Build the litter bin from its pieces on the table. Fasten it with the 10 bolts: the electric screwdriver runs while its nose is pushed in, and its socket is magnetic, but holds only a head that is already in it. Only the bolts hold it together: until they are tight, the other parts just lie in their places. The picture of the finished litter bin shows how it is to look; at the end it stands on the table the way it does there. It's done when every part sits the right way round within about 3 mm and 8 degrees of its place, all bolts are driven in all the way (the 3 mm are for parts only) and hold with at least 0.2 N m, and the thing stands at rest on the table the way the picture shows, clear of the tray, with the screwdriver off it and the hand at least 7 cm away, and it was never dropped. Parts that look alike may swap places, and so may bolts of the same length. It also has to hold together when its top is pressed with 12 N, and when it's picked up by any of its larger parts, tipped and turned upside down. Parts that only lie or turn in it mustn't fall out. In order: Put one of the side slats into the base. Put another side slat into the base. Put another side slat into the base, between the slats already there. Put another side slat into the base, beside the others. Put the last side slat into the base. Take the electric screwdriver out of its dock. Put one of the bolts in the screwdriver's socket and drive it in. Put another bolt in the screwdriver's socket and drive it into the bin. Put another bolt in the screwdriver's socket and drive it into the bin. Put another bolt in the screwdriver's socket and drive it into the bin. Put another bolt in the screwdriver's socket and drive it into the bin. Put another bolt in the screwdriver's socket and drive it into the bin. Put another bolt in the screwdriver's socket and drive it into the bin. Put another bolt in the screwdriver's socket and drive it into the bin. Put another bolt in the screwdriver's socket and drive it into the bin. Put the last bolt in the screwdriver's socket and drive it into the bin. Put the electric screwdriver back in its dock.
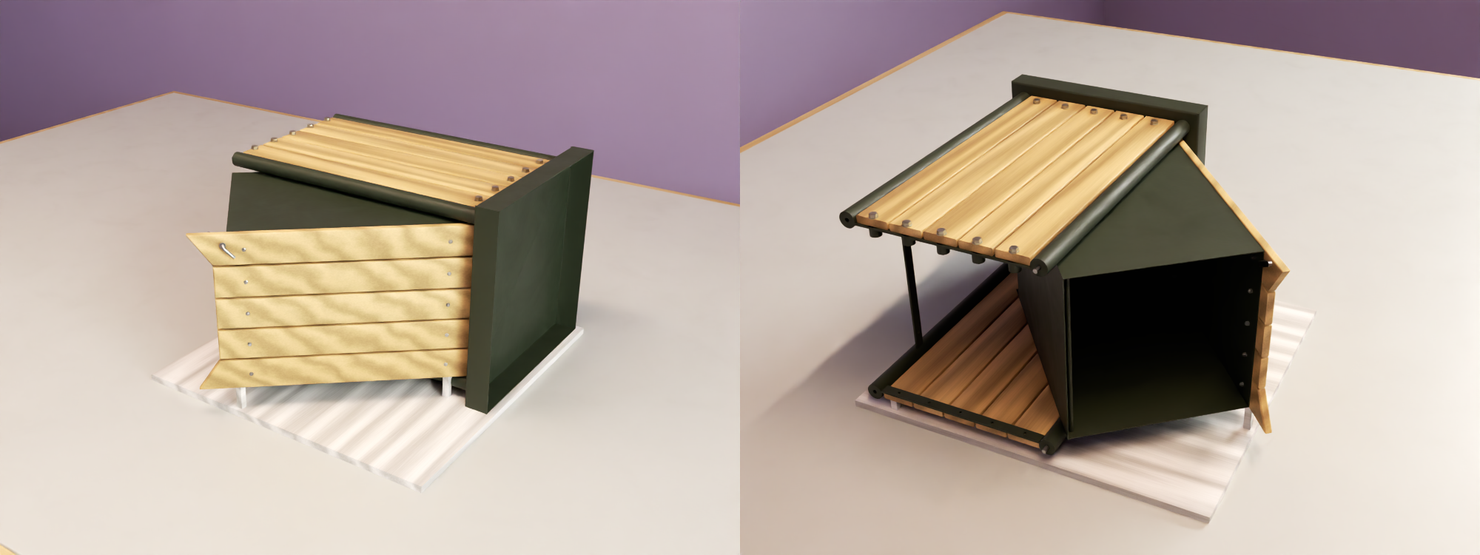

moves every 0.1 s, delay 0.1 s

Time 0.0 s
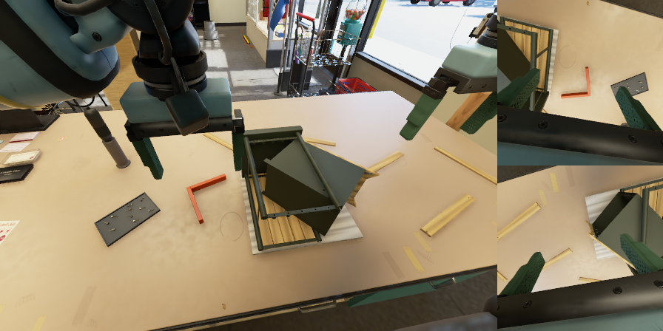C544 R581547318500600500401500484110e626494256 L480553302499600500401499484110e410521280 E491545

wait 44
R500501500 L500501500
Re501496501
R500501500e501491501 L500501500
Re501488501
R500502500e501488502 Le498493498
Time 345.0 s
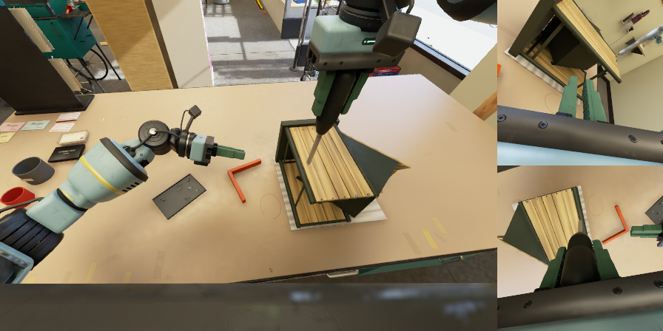C552 R536550318500600501401500488036e603513288 L495596334596529500518440422010e396587274 E500552

R534499473 L485512500469488515500
R532500475e531504475 L485510500470486514500
R528500478 L484511501471485514500e491475506
R520500484500499500500 L484511501472483515500
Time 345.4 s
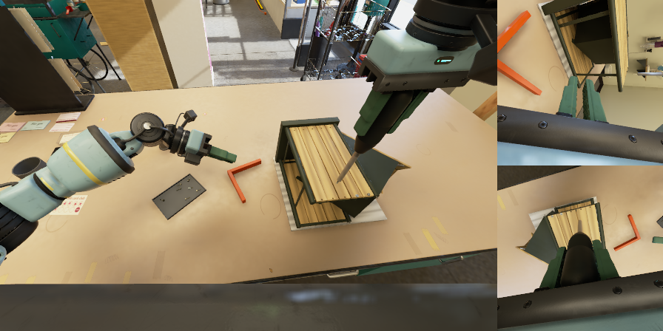C552 R552551305500600501401500488036e620516276 L488602334586551499548419467010e389575278 E500552

R511499491 L484509502474481515500
R505501496 L484513501474480515500
L484510502475479514500
L484510501477477514500
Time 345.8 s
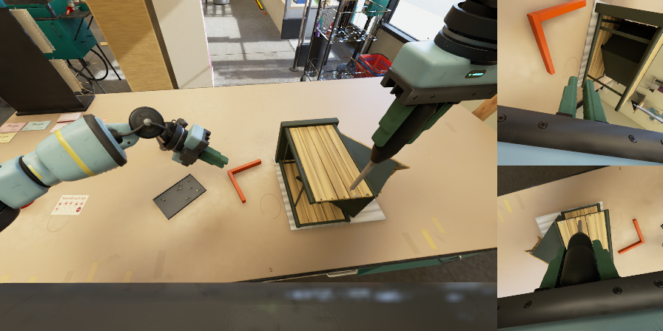C552 R555551303500600501401500487036e623517273 L481607335573569500568428516010e387567280 E500552

L484510500478476515500
L484510499479475515500
L484510500481474515500
L482510501482473514500
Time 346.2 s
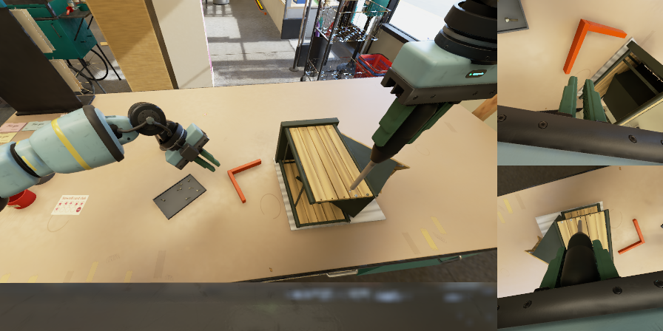C552 R555551303500600501401500487036e623517273 L474611335555583500566456561010e387560283 E500552

L482509501483472514500
L482509500485471515500
L483509500487470515500
L483510500489469515500
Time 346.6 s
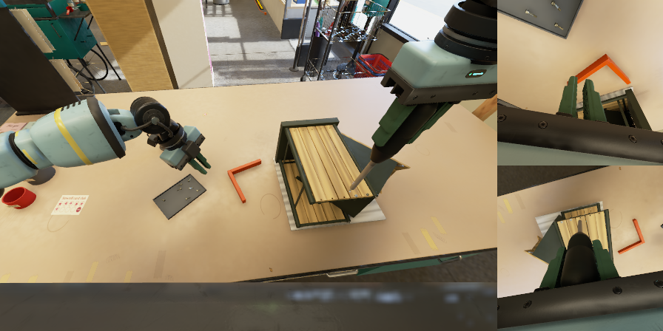C552 R555551303500600501401500487036e623517273 L467615335538592500543482589010e388557284 E500552

L483509501491469515503
L484509500492468514500
L485510500494468514496e508493507
L486511500496468514500
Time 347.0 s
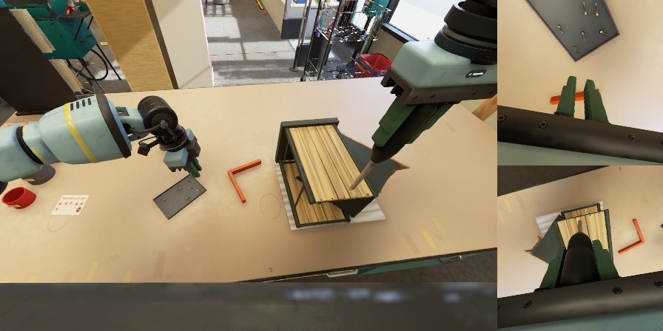C552 R555551303500600501401500487036e623517273 L459620336514599500492501600009e391553287 E500552

L487513501497470513500
L488522501498479509500
L490528500499488505500
L494525500
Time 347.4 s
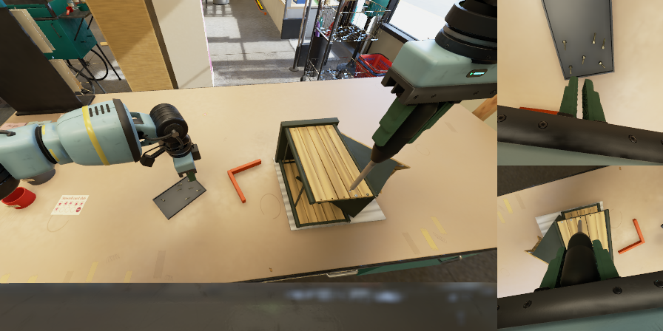C552 R555551303500600501401500487036e623517273 L454627336501600500461500592008e394554289 E500552

L498516501500499501500
L500508500
hold
hold
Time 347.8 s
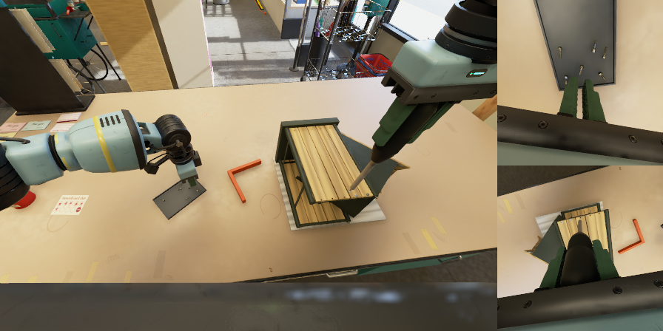C552 R555551303500600501401500487036e623517273 L453633336499600500459500591008e396558289 E500552

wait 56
R500501499 L499504500500499500500
R500505498 L498510500501498500500
R500509499 L498512500501498500500
R500511499 L498510500500498500500
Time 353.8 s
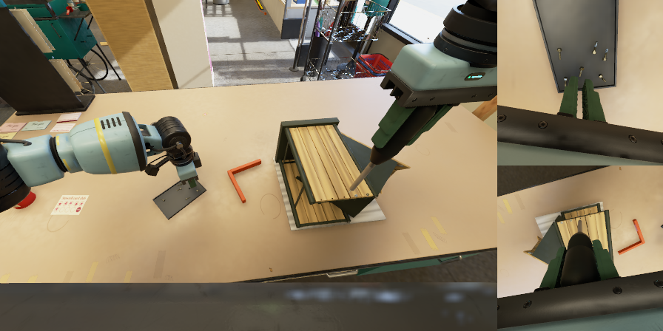C552 R555553303500600501401500487036e624517273 L453635336499600500458500591008e396559289 E500552

R499510500 L499509500
R499507501 L500508500
R498503500 L500504500
R498500498 L499501500500500500491
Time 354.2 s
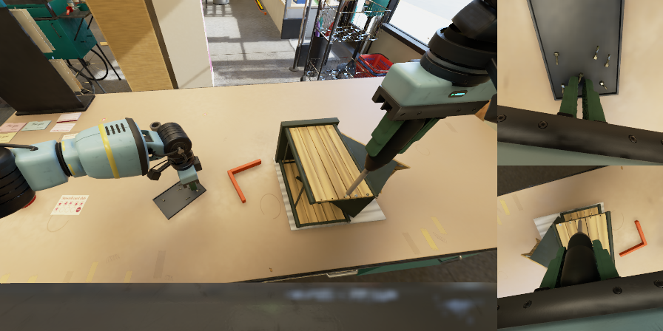C552 R555557303500600501401500487036e624519273 L453639336499600500456500590008e396561289 E500552

R500499498
R501499498
R502500500
R502500501
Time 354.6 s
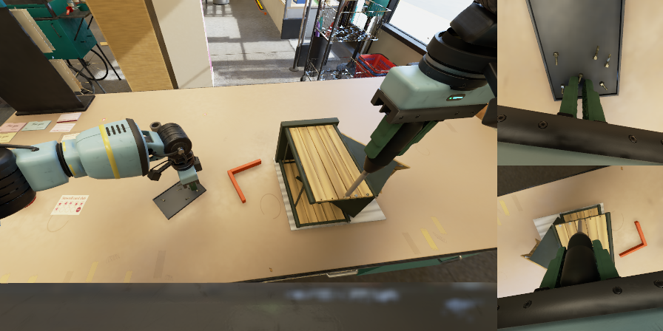C552 R554557302500600501401500487036e624520273 L452639336499600500456500590006e396561289 E500552

R500500502
R498500501
hold
R498501500
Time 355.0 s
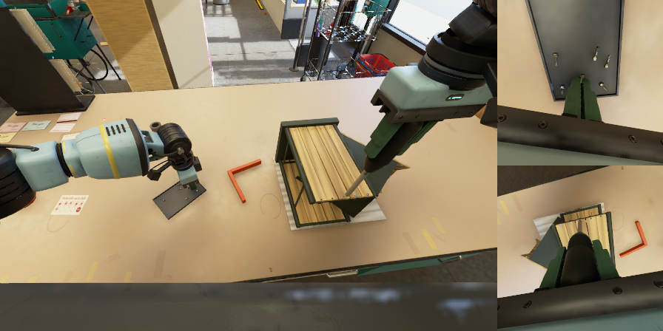C552 R555558303500600501401500487036e624520273 L452639336499600500456500590002e396561289 E500552

R498501499
R499501499
R501501499
R502502500
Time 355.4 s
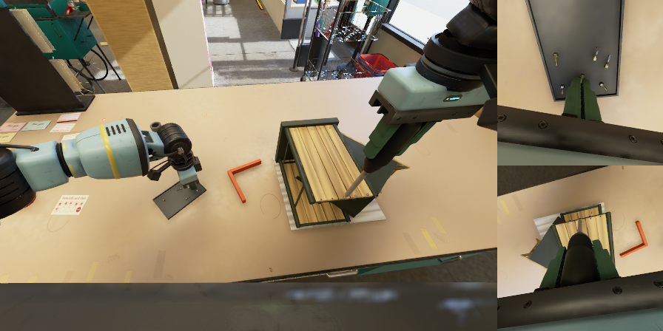C552 R554558302501600501401501487036e624520274 L452639336499600500456500590002e396561289 E500552

R501502501
R499502502
R498502501
R499503499
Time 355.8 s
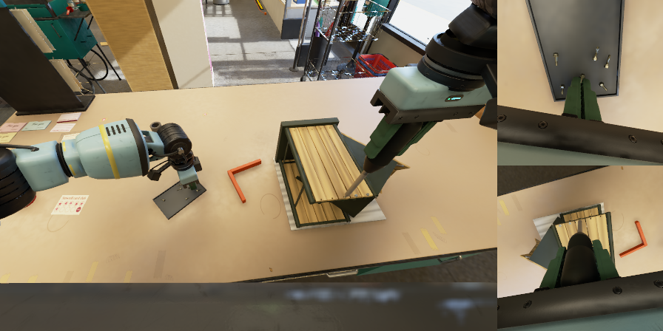C552 R554558303500600501401500487036e624520274 L452639336499600500456500590002e396561289 E500552

hold
R501503500
hold
hold
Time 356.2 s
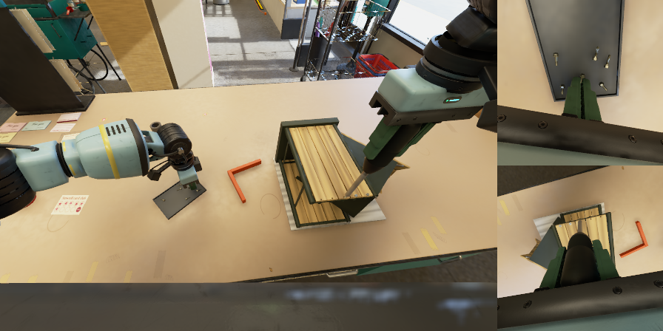C552 R554558302500600501401500487036e624520273 L452639336499600500456500590002e396561289 E500552

hold
hold
hold
hold
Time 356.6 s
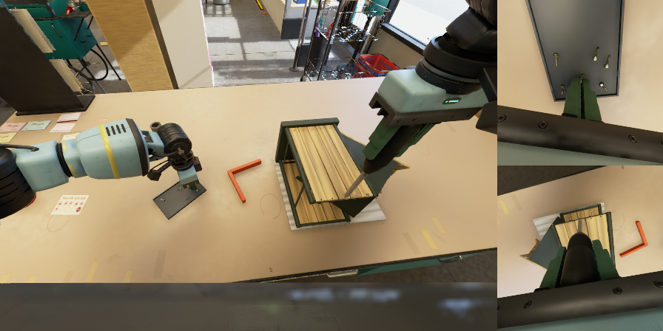C552 R554559303500600501401500487036e625521273 L452639336499600500456500590002e396561289 E500552

hold
hold
hold
R500496500499500500500
R500494500
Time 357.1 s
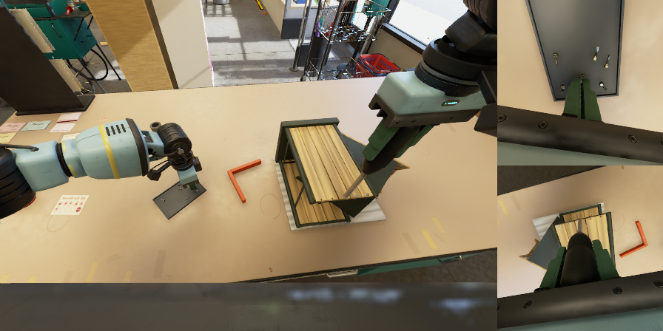C552 R554559303500600501401500487036e625521273 L452639336499600500456500590002e396561289 E500552

R499494499
R499495499
hold
R500499500
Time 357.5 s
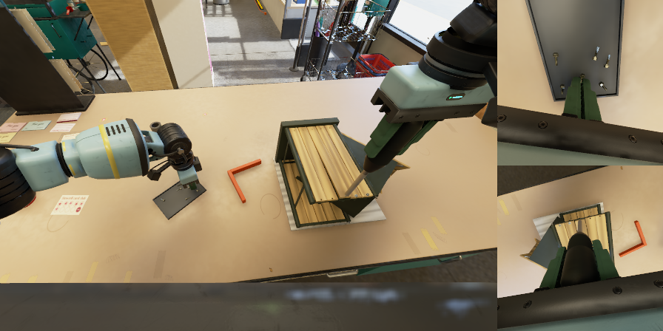C552 R554557302500600501401500487036e624520273 L452639336499600500456500590002e396561289 E500552

hold
R499501500
R500501499
R502500499
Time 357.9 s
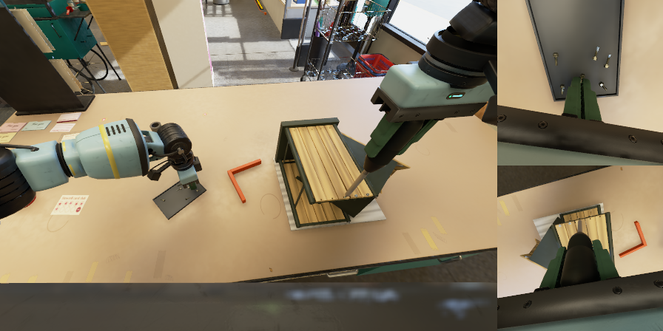C552 R554557302500600501401500487036e624520273 L452639336499600500456500590002e396561289 E500552

R502499500
R501499501
R499500502
hold
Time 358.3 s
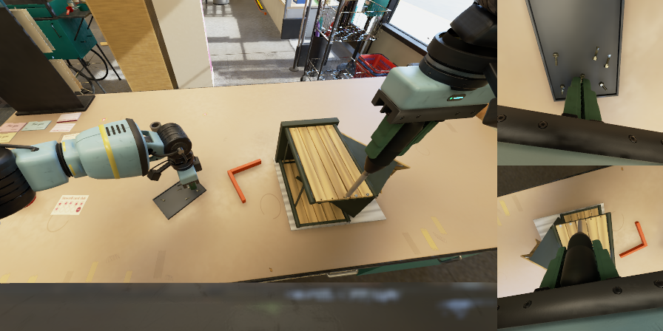C552 R555558302500600501401500487036e624520273 L452639336499600500456500590002e396561289 E500552

R498500500
R498500499
R500501498
hold
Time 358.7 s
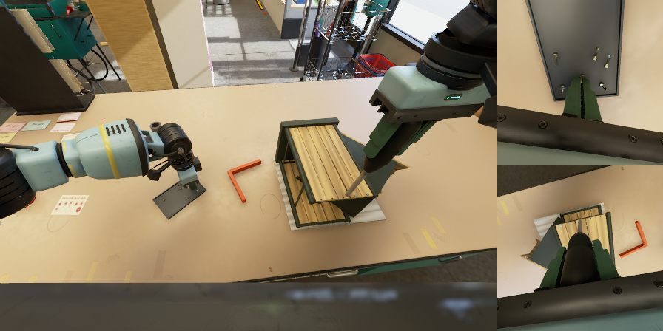C552 R554558303500600501401500487036e624520274 L452639336499600500456500590002e396561289 E500552

R502501500
R501501501
R500502502
R499502502
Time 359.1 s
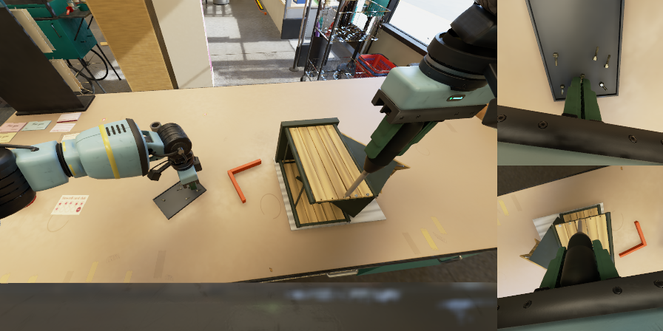C552 R555558303499600501401499487036e625520273 L452639336499600500456500590002e396561289 E500552

R498502501
R498502499
R499502499
R500502500
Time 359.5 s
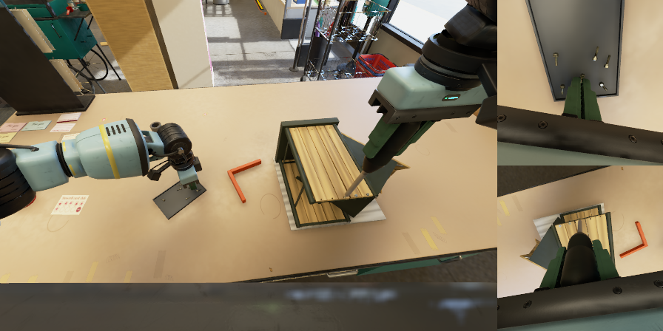C552 R554558303500600501401500487036e624520274 L452639336499600500456500590002e396561289 E500552

hold
hold
hold
R500502500
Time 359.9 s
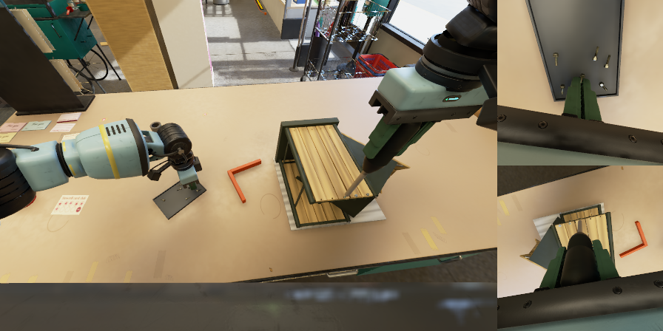C552 R554558303500600501401500487036e624521274 L452639336499600500456500590002e396561289 E500552

hold
hold
hold
hold
R500497500
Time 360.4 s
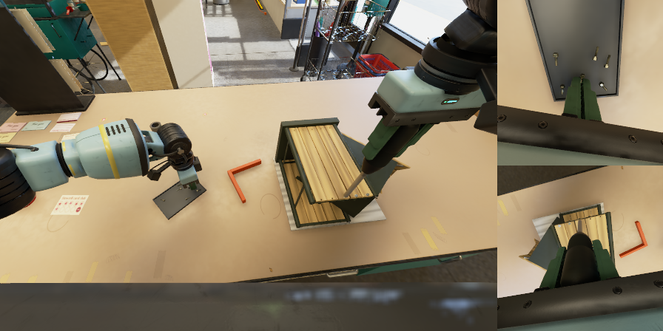C552 R554559303500600501401500487036e624521273 L452639336499600500456500590002e396561289 E500552

R500493500
R500489499
R500486498
R499485498
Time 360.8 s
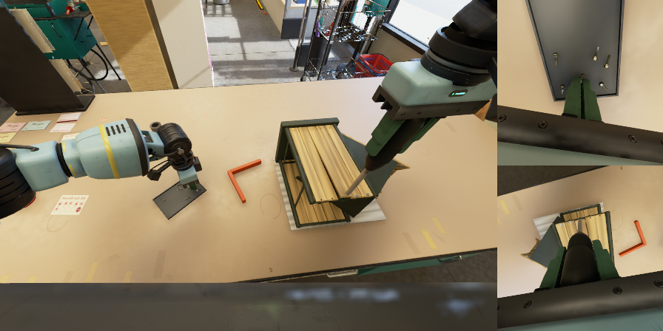C552 R554556303500600501401500487036e624520273 L452639336499600500456500590002e396561289 E500552

R499486500
R499489500
hold
hold
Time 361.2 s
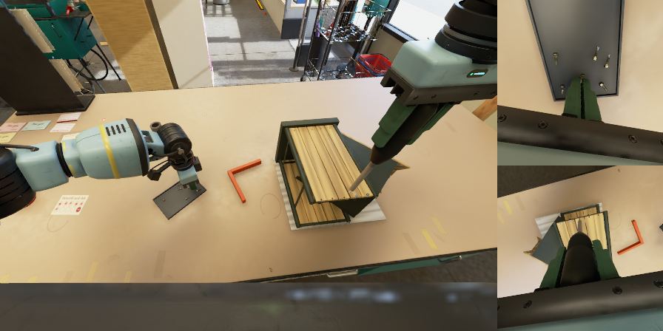C552 R554551302500600501401500487036e623518274 L452639336499600500456500590002e396561289 E500552

hold
hold
hold
hold
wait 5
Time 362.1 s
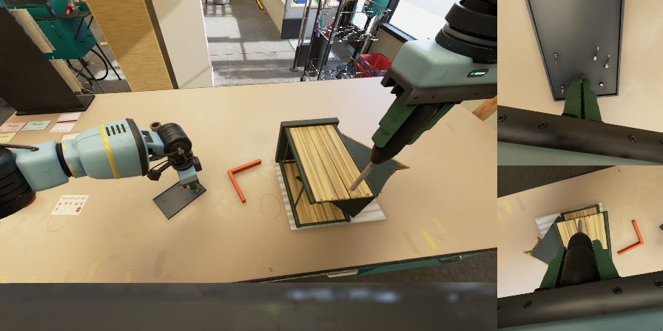C552 R554551302500600501401500487036e623517274 L452639336499600500456500590002e396561289 E500552

hold
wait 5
R500501501
R501505501
R501509501
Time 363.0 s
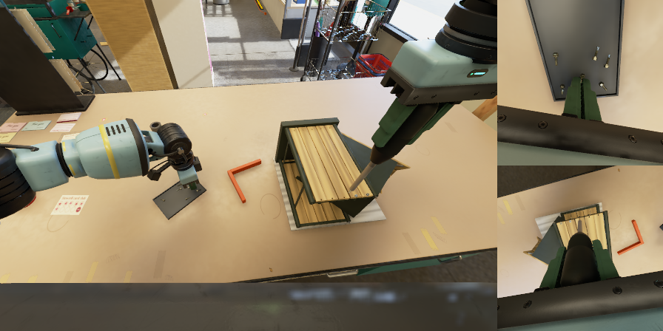C552 R554552302500600501401500487036e623518274 L452639336499600500456500590002e396561289 E500552

R500512501
R499510501e501502499
R499507501 Le500497501
R499503499
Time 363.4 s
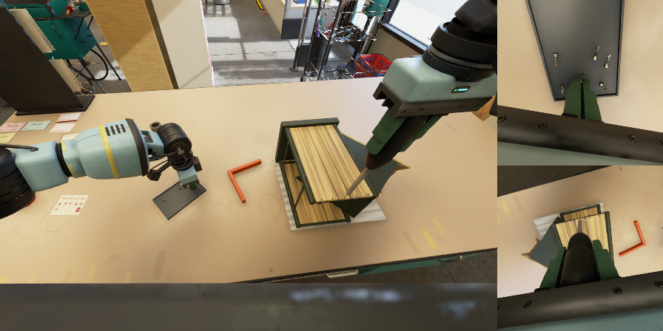C552 R554556302500600500401500487036e624518273 L452638336499600500456500590002e396560288 E500552

R499501499
R500503498
R501499498
R502499500
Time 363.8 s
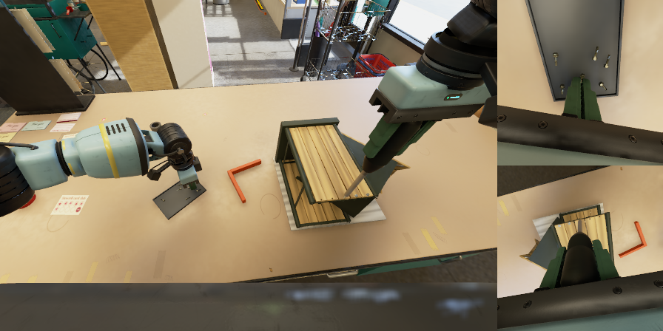C552 R554558302500600500401500487036e624519273 L452639336499600500456500590002e396560289 E500552

R502499502
R501499502
R499500502
R498500501
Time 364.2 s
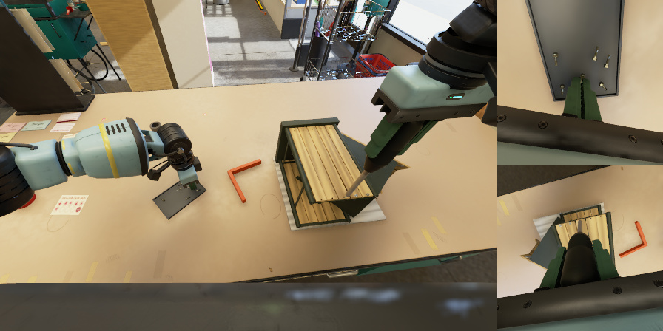C552 R555558303500600500401500487036e624519273 L452639336499600500456500590002e396560289 E500552

R498500499
R499501498
R501500498
R502500499
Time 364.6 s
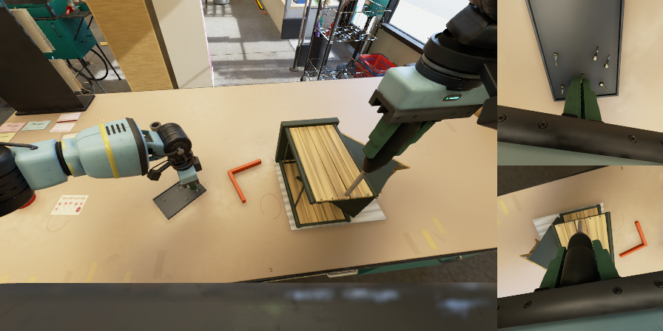C552 R554558303500600501401500487036e624519273 L452639336499600500456500590002e396560289 E500552

R501500501
R500500502
hold
R499499500
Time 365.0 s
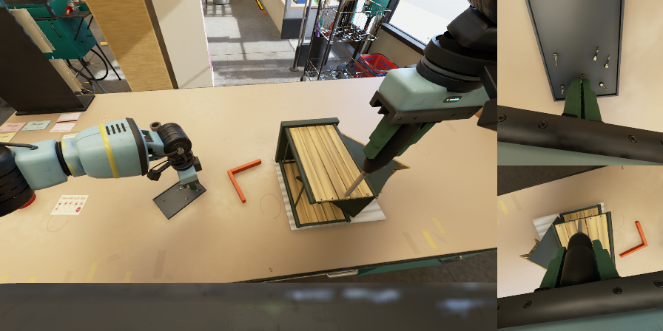C552 R555558303500600501401500487036e624520273 L452639336499600500456500590002e396560289 E500552

R498500499
R499500499
R501500500
R502500501
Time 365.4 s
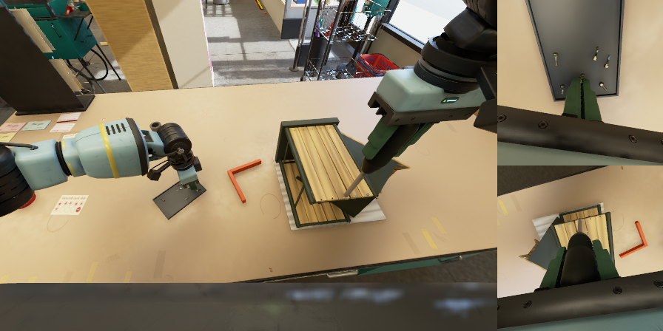C552 R554559303500600501401500487036e624520273 L452639336499600500456500590002e396560289 E500552

hold
hold
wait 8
R500500499 L500497499
R499502499 L500490499
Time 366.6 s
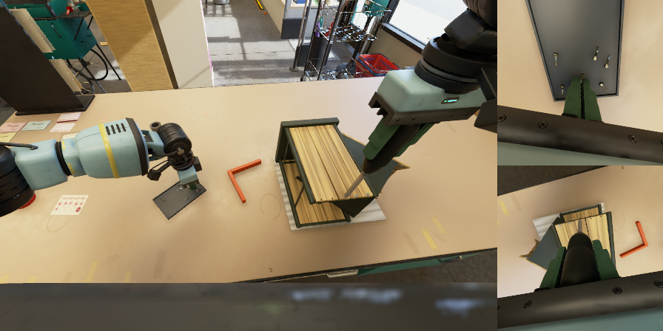C552 R555559303500600501401500487036e625520273 L452639336499600500456500590002e396560289 E500552

R499504499 L502481499
R500505499 L505473500e497499498
R501505500 L509475500500507497500e496505496
R501504500 L511484499501520491500
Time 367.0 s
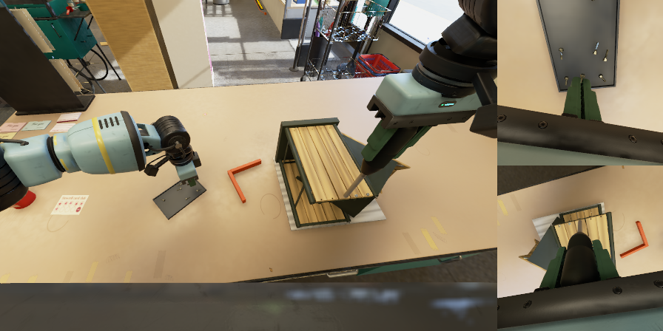C552 R554560303500600501401500487036e625521273 L454632336500600500456500590002e395559289 E500552

L513489499502529487500
R500503499 L514490500504532486500
L515490499506533486500
L517491499507532486500
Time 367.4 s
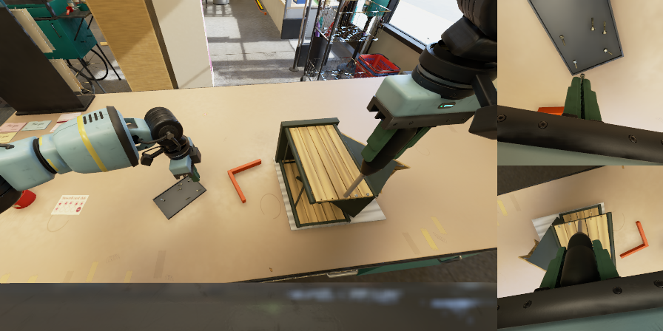C552 R555560303500600501401500488036e625521273 L460625335519598500500500600002e391560285 E500552

R500503499 L518491500509531485500
R500504499 L518490500511531485500
L518490499513531485500
L518491498515530485500
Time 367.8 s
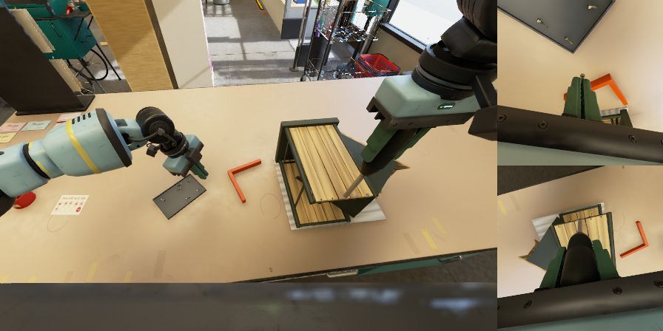C552 R555561303500600501401500488036e625521273 L468621335540591500544481588002e389563283 E500552

L518492499516529486500
L518492500517528486500
R500503500 L518492500519527485500
L516491500521526485500
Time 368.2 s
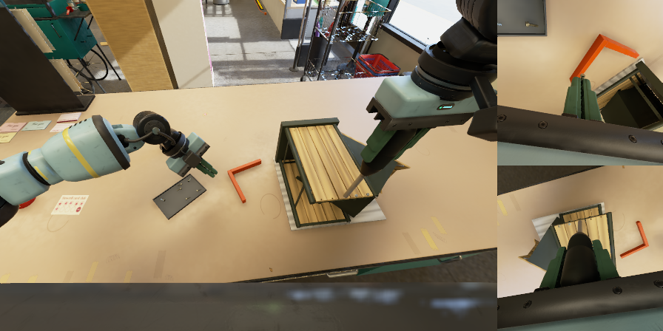C552 R554561303500600501401500487036e625521273 L474617334557582500566454559002e388567281 E500552

L516490499522524485500
R500504499 L516490499523523485500
L517490499525522486500
L517489499526521486500
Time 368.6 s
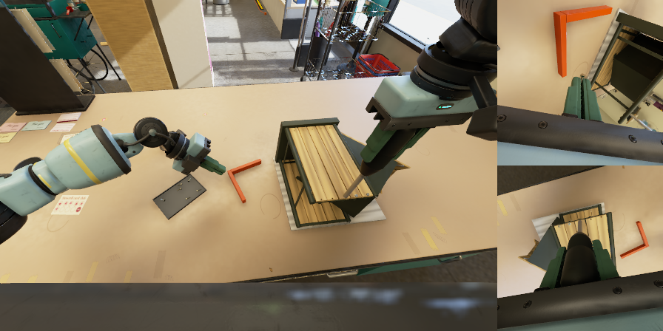C552 R554561303500600501401500487036e625521273 L482613334576565500565424507002e389575277 E500552

L517489499527520485500
L516490500528518485500
L516490499529516485500
L516489499530515485500
